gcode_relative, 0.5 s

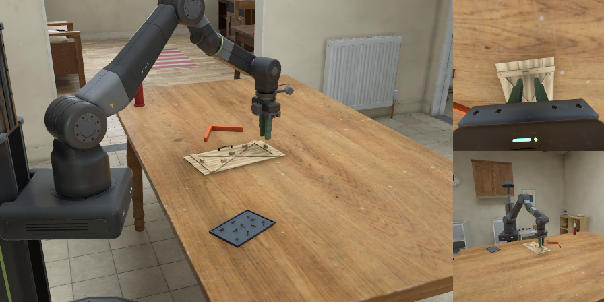R 583 383 826, 1 0 -100, 44 -90 1, 23. Base. Camera 396 -1154 1420, 3 92 -39, 100 -3 0

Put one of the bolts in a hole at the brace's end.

G91 G1 X-24.1 Y-99.3 Z-0.5 A0.3 B0.0 C-15.5 S10.5
